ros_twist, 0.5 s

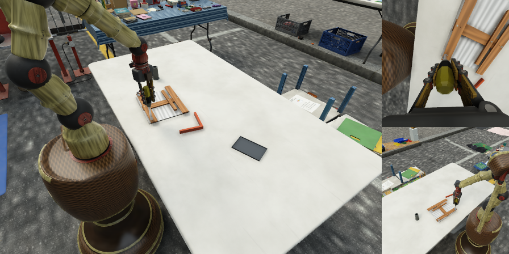R 363 123 157, 1 -3 -100, 95 33 0, 32. Base. Camera 75 -794 814, 38 63 -68, 86 -52 -1

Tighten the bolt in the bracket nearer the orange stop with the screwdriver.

twist: {linear: {x: 0.002, y: -0.007, z: 0.031}, angular: {x: 0.00, y: 0.00, z: 0.00}}
gripper: {position: 0.000}
cmd_vel: {linear: {x: 0.000, y: 0.000}, angular: {z: 0.000}}
